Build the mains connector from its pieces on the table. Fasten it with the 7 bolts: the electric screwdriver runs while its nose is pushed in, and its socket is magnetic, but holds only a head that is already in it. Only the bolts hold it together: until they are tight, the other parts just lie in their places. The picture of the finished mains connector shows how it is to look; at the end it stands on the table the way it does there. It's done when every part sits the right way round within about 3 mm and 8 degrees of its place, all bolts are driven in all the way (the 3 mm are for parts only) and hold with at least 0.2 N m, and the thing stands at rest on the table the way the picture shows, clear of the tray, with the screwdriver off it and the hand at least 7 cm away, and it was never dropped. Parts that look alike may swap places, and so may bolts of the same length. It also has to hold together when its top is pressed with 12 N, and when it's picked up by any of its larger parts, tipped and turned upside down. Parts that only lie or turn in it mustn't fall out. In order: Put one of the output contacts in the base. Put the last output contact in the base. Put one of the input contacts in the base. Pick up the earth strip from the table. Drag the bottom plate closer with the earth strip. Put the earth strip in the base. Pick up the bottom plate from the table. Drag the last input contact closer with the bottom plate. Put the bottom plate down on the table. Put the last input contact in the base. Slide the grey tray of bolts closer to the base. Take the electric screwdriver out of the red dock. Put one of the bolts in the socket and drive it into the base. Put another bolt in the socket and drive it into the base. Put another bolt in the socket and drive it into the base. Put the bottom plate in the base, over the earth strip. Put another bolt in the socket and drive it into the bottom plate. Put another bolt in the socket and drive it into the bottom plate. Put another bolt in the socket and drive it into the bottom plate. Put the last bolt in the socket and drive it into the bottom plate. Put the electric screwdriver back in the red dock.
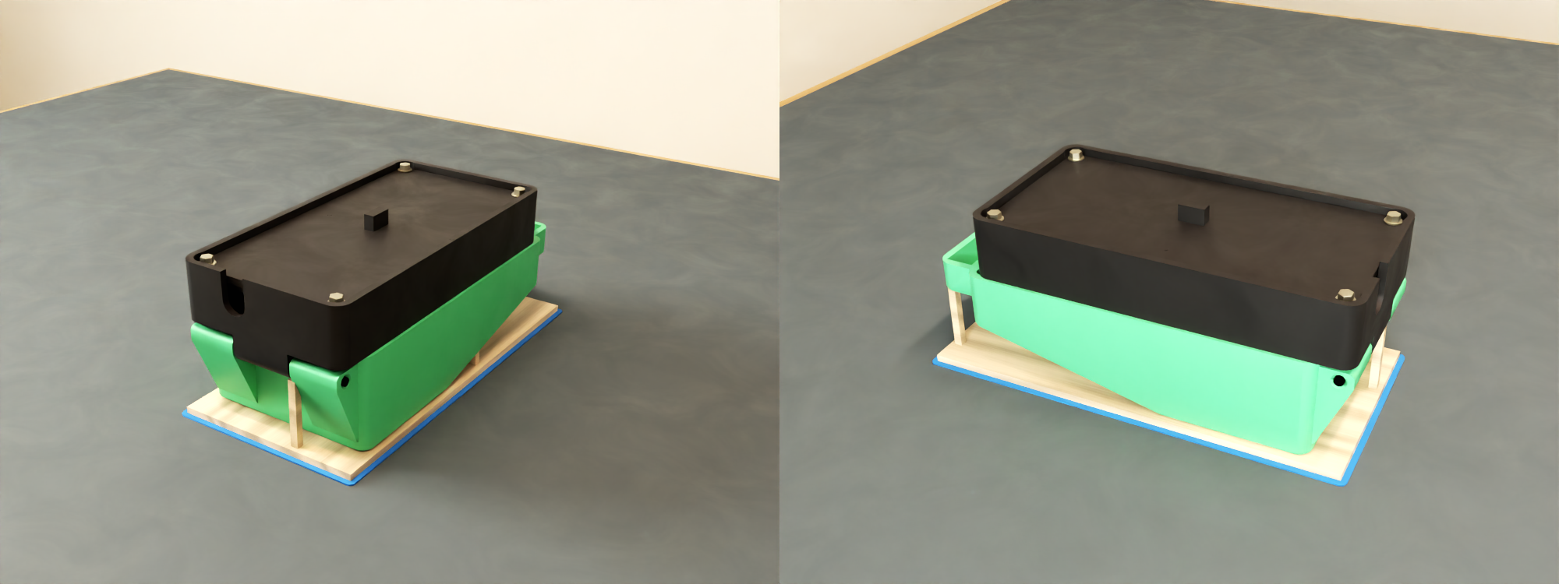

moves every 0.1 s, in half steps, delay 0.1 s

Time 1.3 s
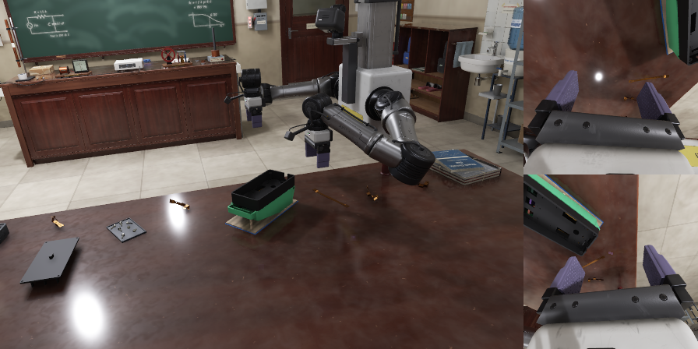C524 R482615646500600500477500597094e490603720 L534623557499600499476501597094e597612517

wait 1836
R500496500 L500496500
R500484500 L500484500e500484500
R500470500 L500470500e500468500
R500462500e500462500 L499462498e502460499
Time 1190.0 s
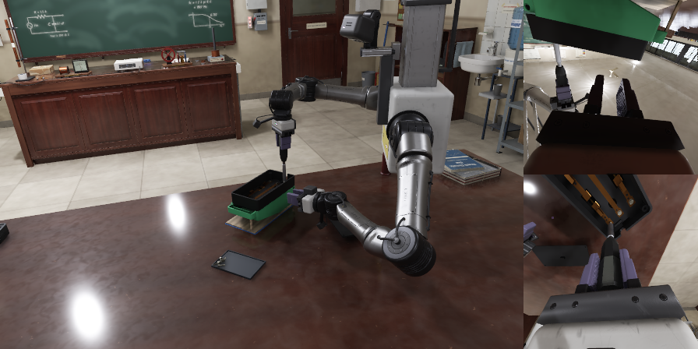C524 R510631614500600501463499593029e540592690 L513658565425510566434500425024e578646459

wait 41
R501498497
R500500496
R500500496
R500502496e499494498
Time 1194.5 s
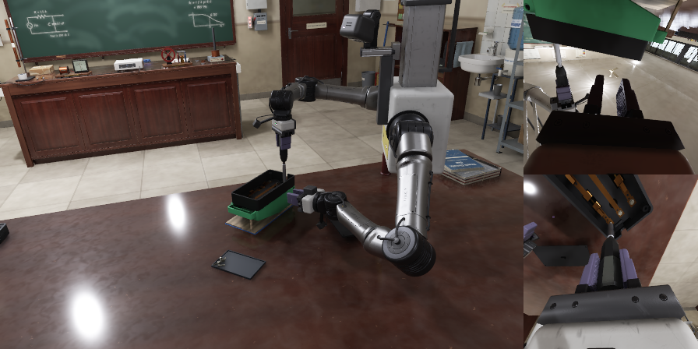C524 R510631614500600501463499593029e539592689 L513658565425510566434500425024e578646459

hold
R500502500
R500504500
R500502500
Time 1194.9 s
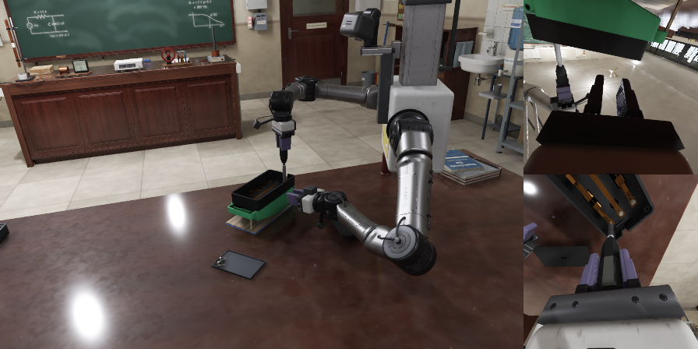C524 R510632613500600501463499593029e539592689 L513658565425510566434500425024e579646460

R500504500
R500506500
R500506500
R500506500
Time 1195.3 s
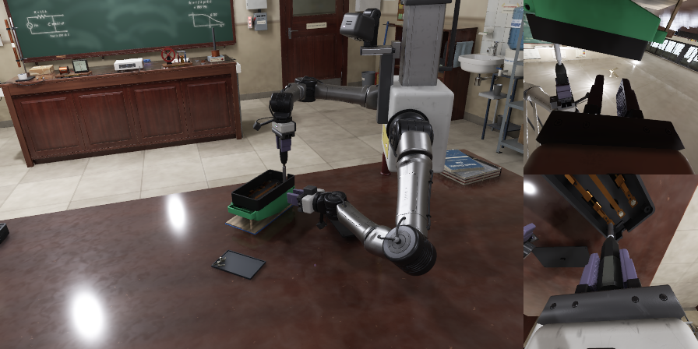C524 R510633613500600501463499593029e539593689 L513658565425510566434500425024e579646460

R500506500
R500508500
hold
R500504500
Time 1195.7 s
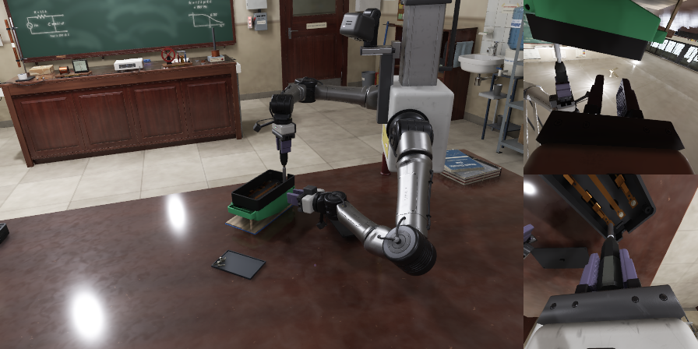C524 R510634613499600501463499593029e539593689 L513658565425510566434500425024e579646460

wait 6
R500508500
R500514500
R500516500
R499514498
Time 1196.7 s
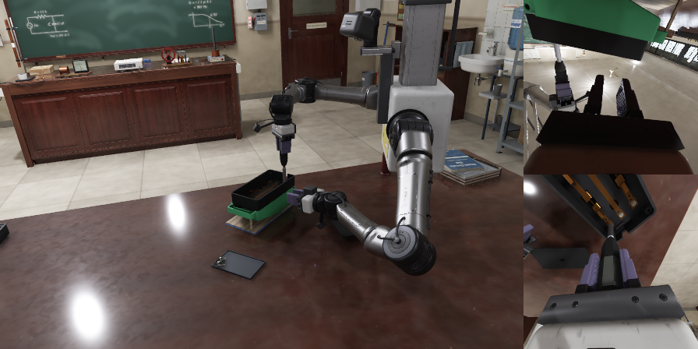C524 R510635613500600501463499593029e539594689 L513658565425510566434500425024e579646460

R501516497
R502516499
R502518499498500501500
hold
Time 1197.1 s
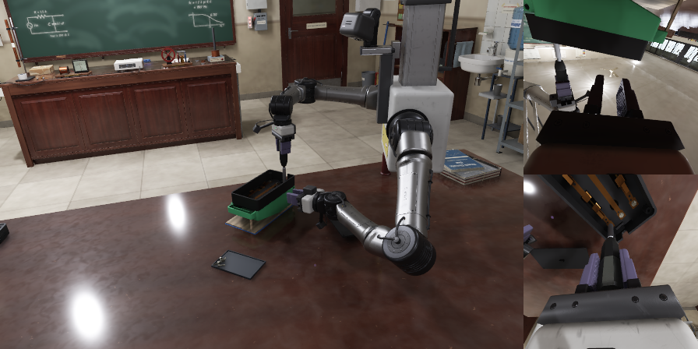C524 R510635613500600501463499593029e539594689 L512658565425510566434500425024e579646460

R502518499
hold
hold
hold
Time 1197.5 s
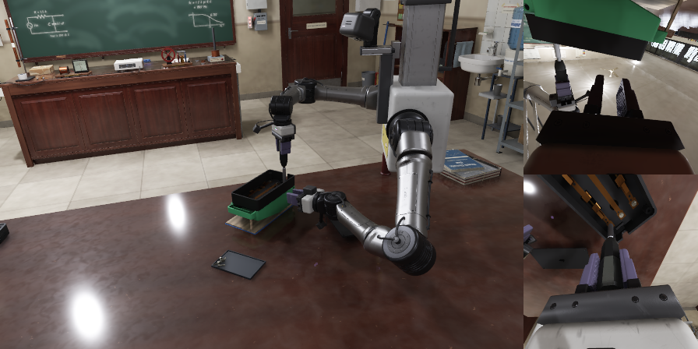C524 R510636613500600501463499593029e539594689 L512658565425510566434500425024e579646460

R502518499
hold
hold
hold
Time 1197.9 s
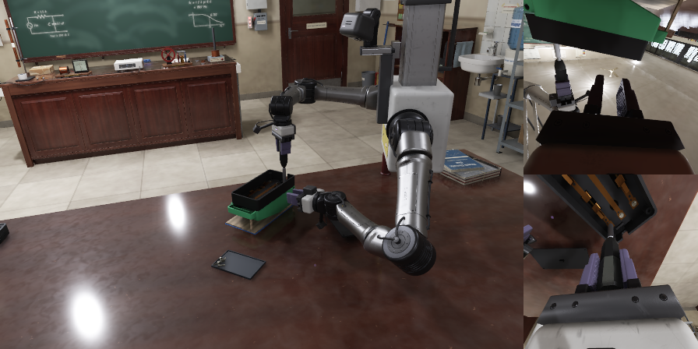C524 R510636613500600501463499593029e539594689 L512658565425510566434500425024e579646460

R502518499
hold
hold
R502518499
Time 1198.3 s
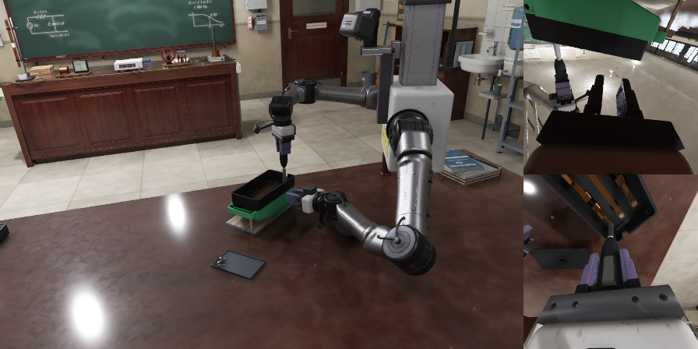C524 R510636613500600501463499593029e539595689 L512658565425510566434500425024e579646460

hold
hold
hold
R502518499
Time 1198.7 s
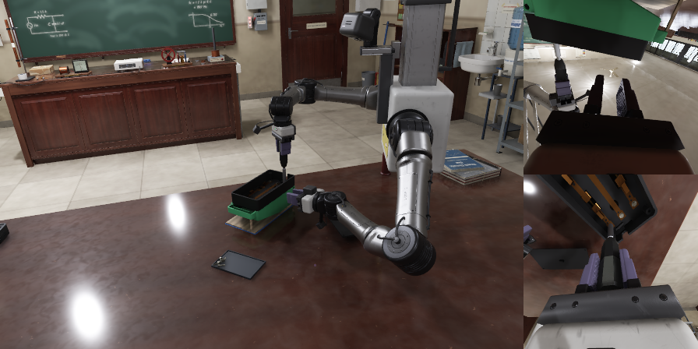C524 R510636613500600501463499593029e539595689 L512658565425510566434500425024e579646460

hold
hold
hold
hold
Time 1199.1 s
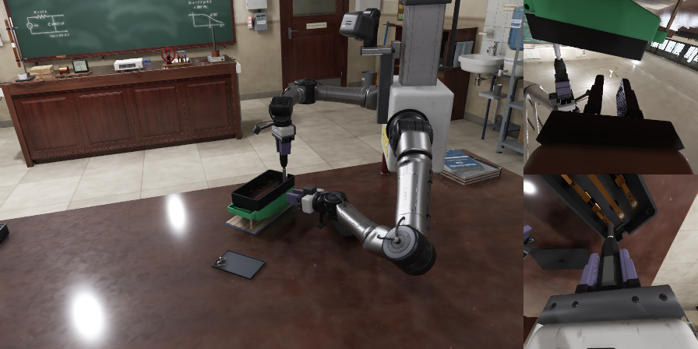C524 R510636613500600501463499593029e539595689 L512658565425510566434500425024e579646460

hold
R502516499
hold
hold
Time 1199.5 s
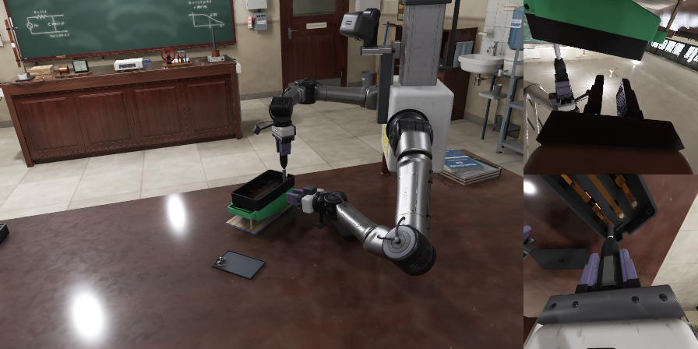C524 R510637614500600501463499593029e539595689 L512658565425510566434500425024e579646460

hold
hold
hold
hold
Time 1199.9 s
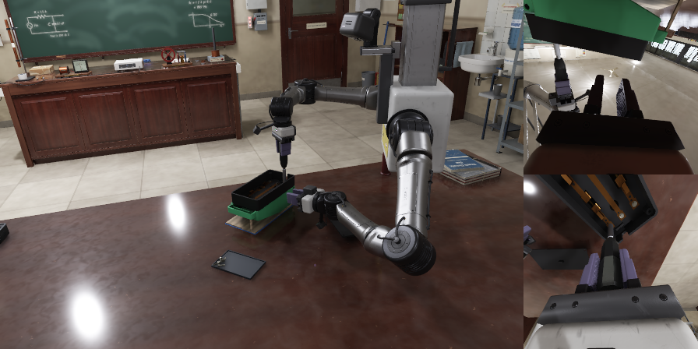C524 R510637614500600501463499593029e539595689 L512658565425510566434500425024e579646460

hold
hold
hold
hold
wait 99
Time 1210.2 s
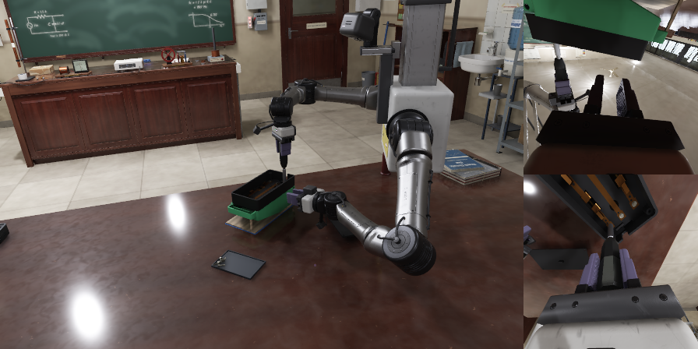C524 R510637614500600501463499593029e539595689 L512658565425510566434500425024e579646460

L502500499499500498504
L498500497500498496500
R501512497 L492500491498496492500
R503510496 L486498483496492484500
R501508497 L480496477494486478500
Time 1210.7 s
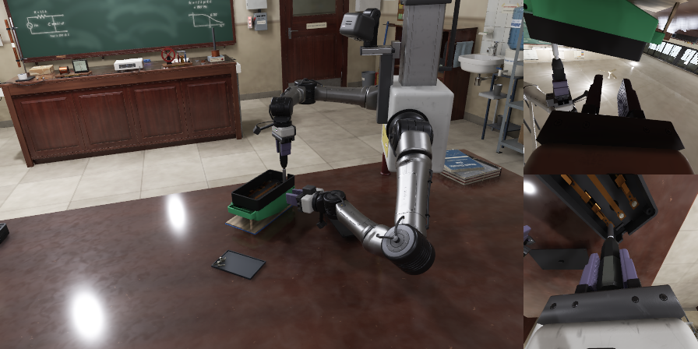C524 R510637614500600501463499593029e539595689 L512658564425513565435502424028e577644459

R502504499 L475494472493484472500
R502502499 L472496470494482469500
R502500499 L471496468493482467500
R501500497 L473496467493482467505
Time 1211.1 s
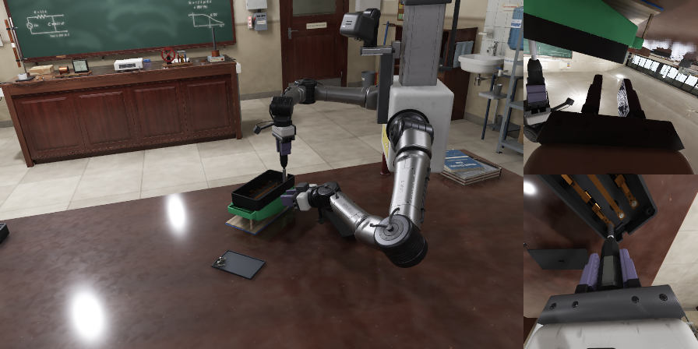C524 R510636613500600501463499593029e539595689 L505657558422533554447512416028e570634457

R501498497 L473496469493482467500
R501496497 L473496469493480467503
R500494500 L473496469493482467500
R500490500 L474496471494482469500
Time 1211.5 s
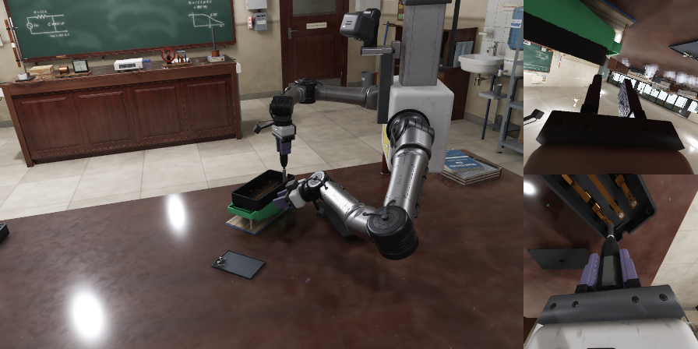C524 R510636613499600501463499593029e539594689 L500656551426553541463518409033e565629457

R499488498 L474496471494482469500
R499490498 L474496471493482467500
R500490500 L474494471491482468503
R500486500 L475494472491482468504
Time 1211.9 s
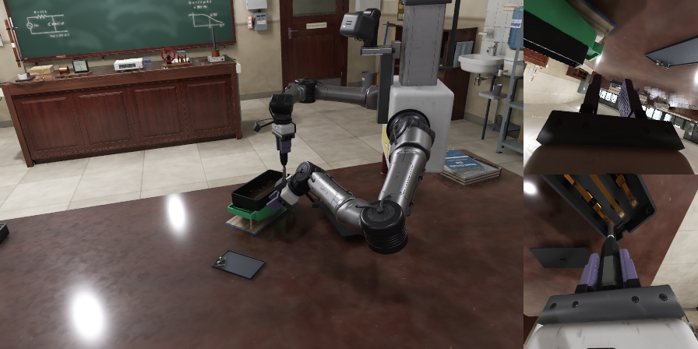C524 R510634613500600500463500593029e539594689 L495655546435569530478521405031e561627458

R500482500 L475494472494482469500
R500480500 L474492471494482469500
R500480500 L474492471493482467500
R498478501 L477492472493480467503
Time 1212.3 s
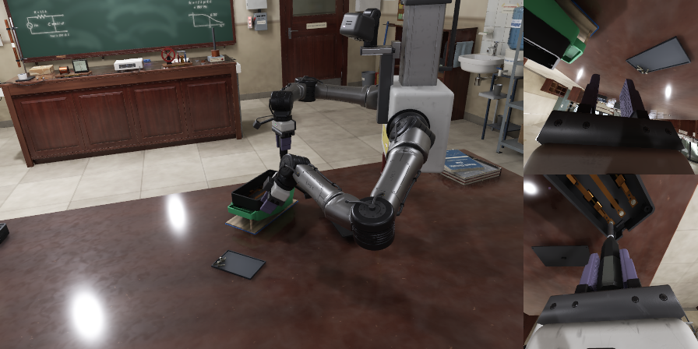C524 R510631613500600500463500593029e539592689 L489654540449584519496519402035e555626462

R497478499 L478492473494480469500
R499478498 L477492472492482470500
R502478499 L476492470491482468500
R500476500 L477492472493482467500
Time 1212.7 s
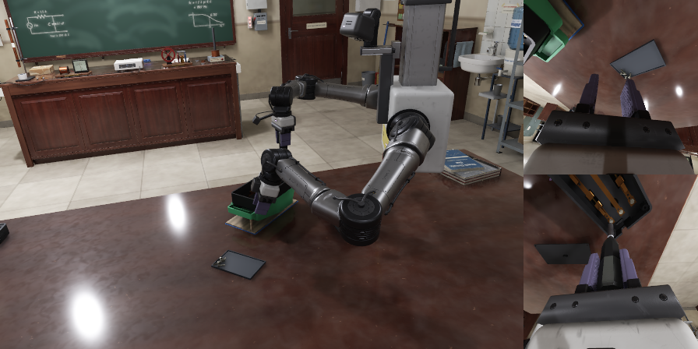C524 R510626613500600500463500593029e539589688 L484652532471596507516512402038e546626468

R500478500 L478492473494482469500
R500480500 L479492475493484472506
R500484500 L484494479494486476500
R500488500 L489496485496490484500
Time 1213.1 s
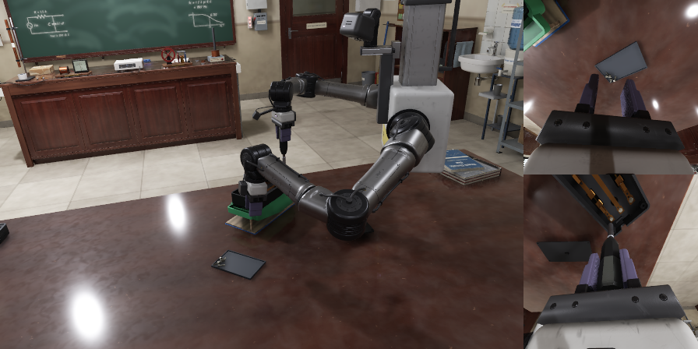C524 R510622613500600500463500593029e539587688 L480651527491600501528504404038e541625472

R501492502 L493498492498496492500e491490505
L498498497498498497497
R500498500
L500500500500500500500
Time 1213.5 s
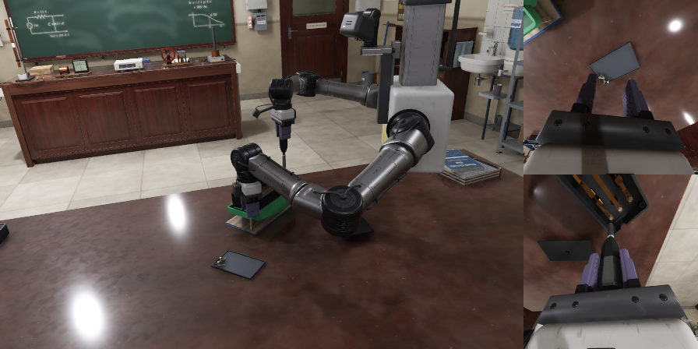C524 R510621613500600500463500593029e540587688 L478650525499600499533499406044e539623474

L498500501501500502509
hold
L500500500500500500500
hold
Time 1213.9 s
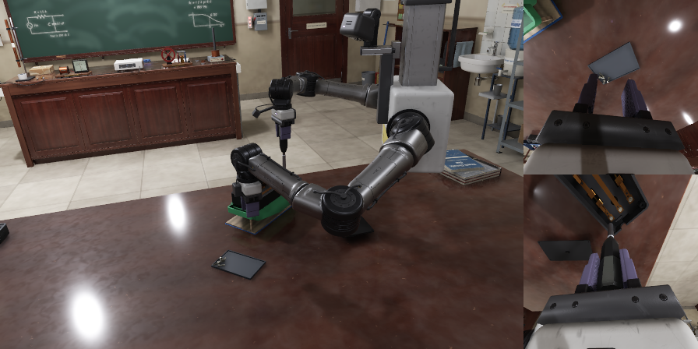C524 R510621613500600500463500593029e540587688 L478650525498600499533500406041e539624474

hold
L500500500500500500497
hold
hold
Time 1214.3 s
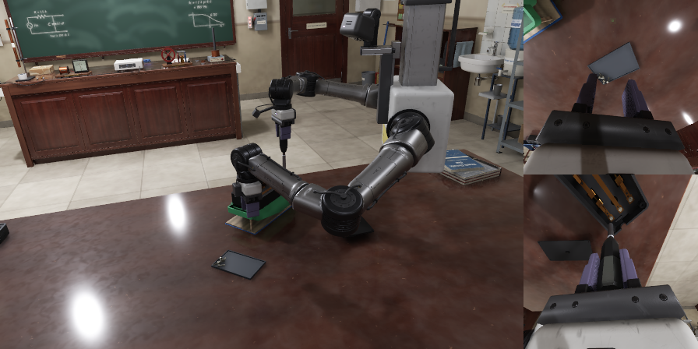C524 R510621613500600500463500593029e540587688 L478650525499600499533499406042e539624474

hold
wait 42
R502494508
R508486518500502500500
R517478539500506500500
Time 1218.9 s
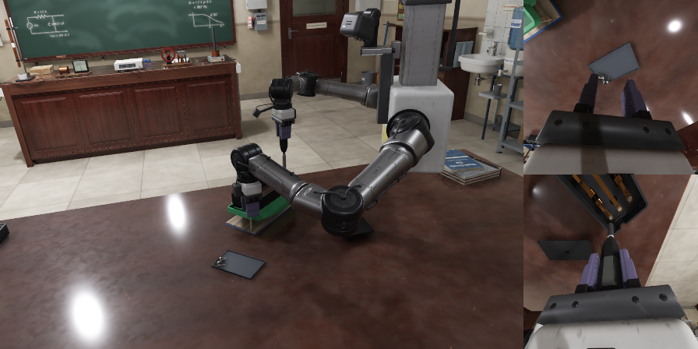C524 R510620614500600500463500593029e540587689 L478650525499600499533499406040e539624474

R528474562500510500500e532482558
R539478581500512500500
R546488594500512500500
R546494598500514500500
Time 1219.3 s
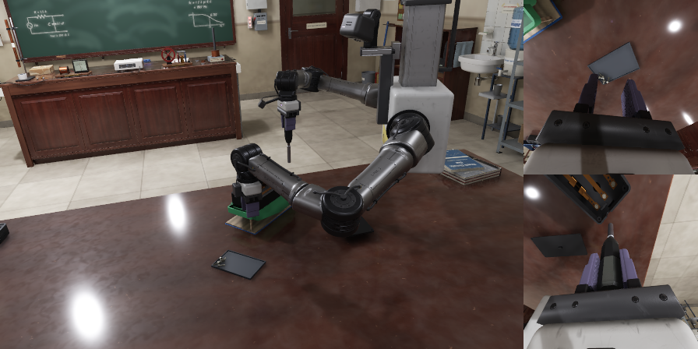C524 R517616628499600500470500595029e546584700 L478650525499600499533500406040e539624474

R547498600501514497500
R547496600501514497500
R547496600502514499500
R547498600500514500500e586504576
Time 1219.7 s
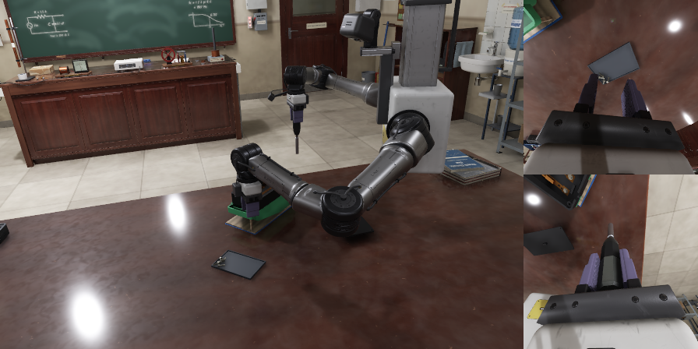C524 R527615649500600500480500598029e560586719 L478650525499600499533500406040e539624474

R547498600500514500500
R546498603500514500500
R548500602502514499500
R548498602502514499500
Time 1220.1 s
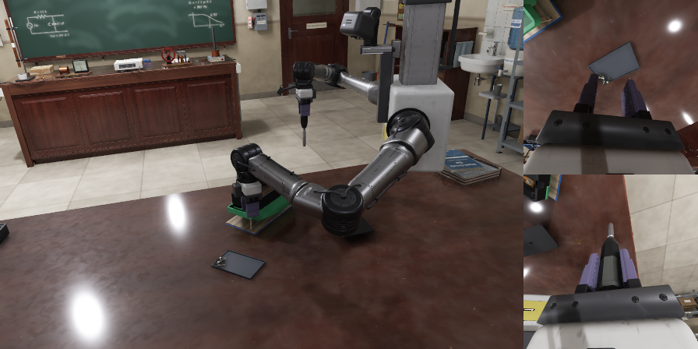C524 R537615671499600500490500599029e579588734 L478650525499600499533499406040e539623474

R547496600500514500500
R544496599499514498500
R543496593502514499500
R535496579502512499500
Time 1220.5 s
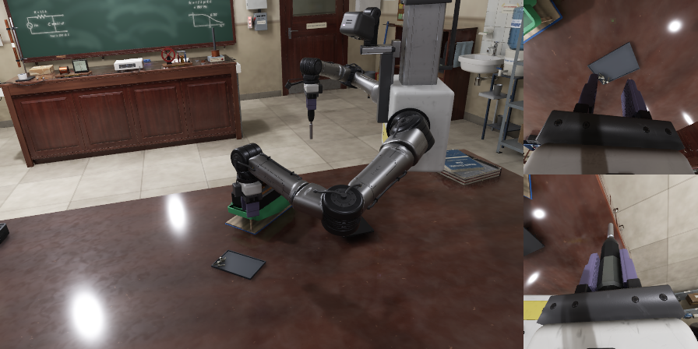C524 R548614694500600500502500600029e607592745 L478650525499600499533500406040e539623474

R525496557500508500500
R513498532500504500500
R505498513
hold
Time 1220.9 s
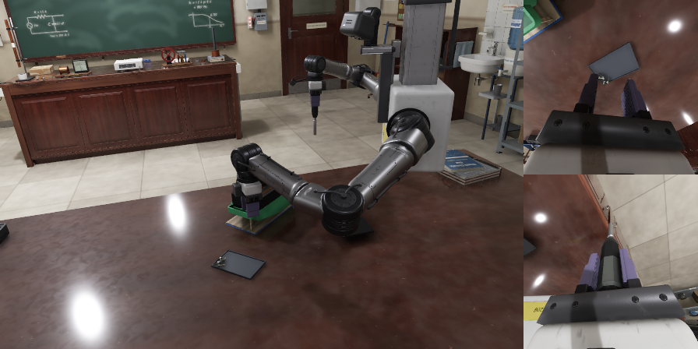C524 R551614702500600500505500600029e615594746 L478650525499600499533499406040e539623474

hold
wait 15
B500500506
B500500518
B500500533
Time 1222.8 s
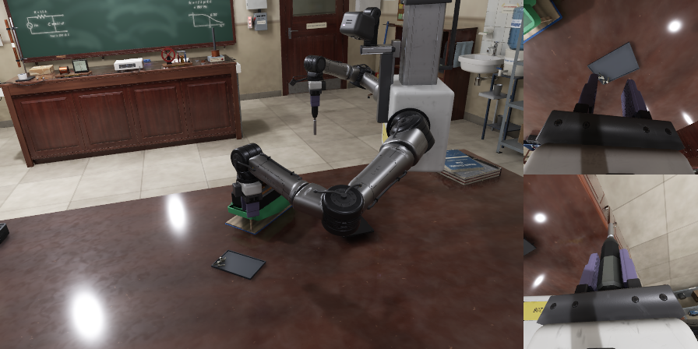C524 R550614702500600501504499600029e612594746 L479650524499600499534499406040e541623472

B500500547
B500500559
B500500567
B500500572
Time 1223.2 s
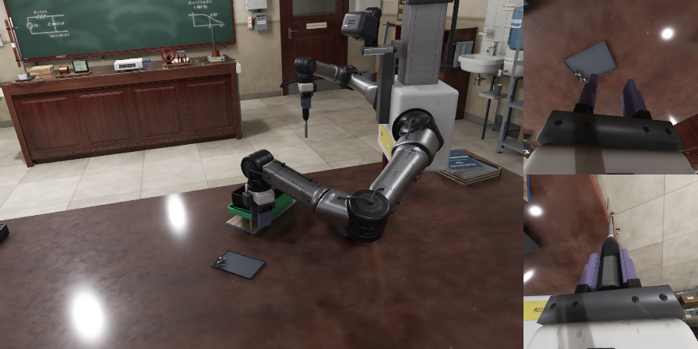C524 R537614692500600500492500600029e595594744 L489650506499600499546499411040e556623463

B500500574
B500500573
B500500569
B500500560
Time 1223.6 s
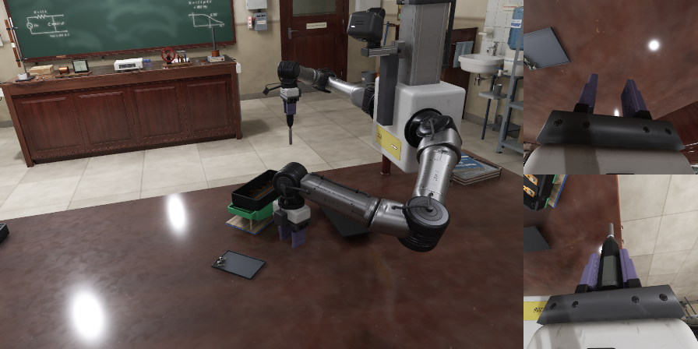C524 R516614668500600500468500595029e556594730 L514650476499600499566500425040e593623450

B500500548
B500500535
B500500521
hold
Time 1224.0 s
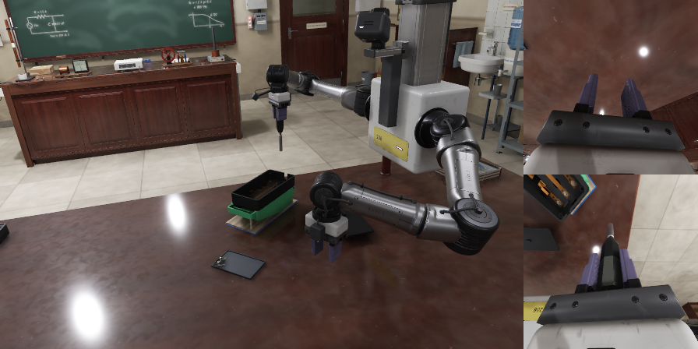C524 R508614654500600500457500590029e543594723 L529650463499600499575500433040e607623447

hold
hold
hold
hold
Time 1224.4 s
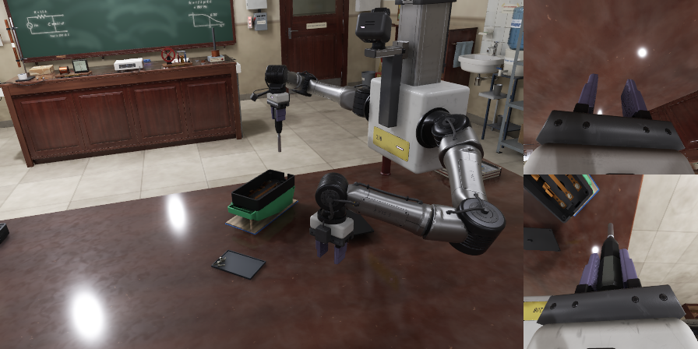C524 R507614653500600500456499590029e541594722 L531650462499600499575500434040e609623447

hold
hold
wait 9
L500500500500500500504
L504502511500502500500
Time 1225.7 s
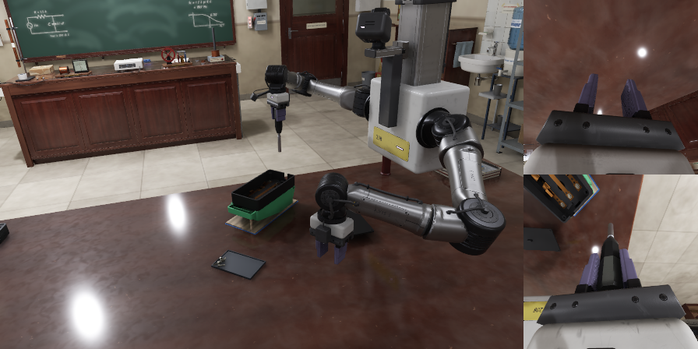C524 R507614652500600500456500590029e541594722 L531650462499600498575499434040e609623447

L508504527500504500503
L513506552500508500500
L520510576500512500500e500498500
L525514594503516501500
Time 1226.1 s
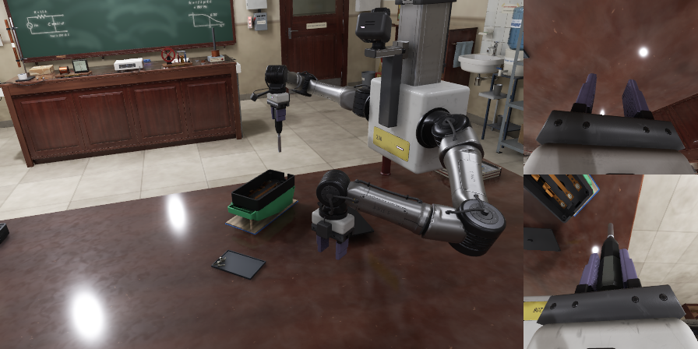C524 R507614652500600500456500590029e541594722 L534651473499600498571499430043e609624447

L529512601503516501503e490504503
L531514604502518499500
L529512605500518500504
L526512604503516501500e467506514
